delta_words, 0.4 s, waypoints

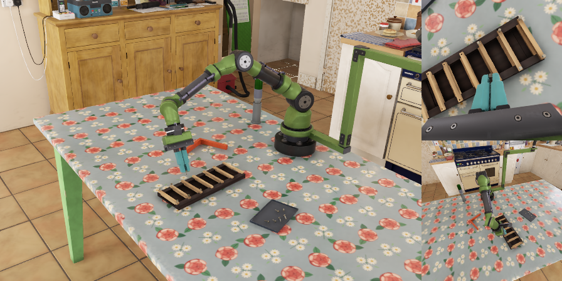R -77 748 1332, 26 88 -40, -91 7 -42, 6. Camera 814, 1 43 90, 100 -2 0

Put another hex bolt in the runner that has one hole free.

R left 13 down 21 away 5 tipnear 3 ccw 3 tipleft 3 close 6
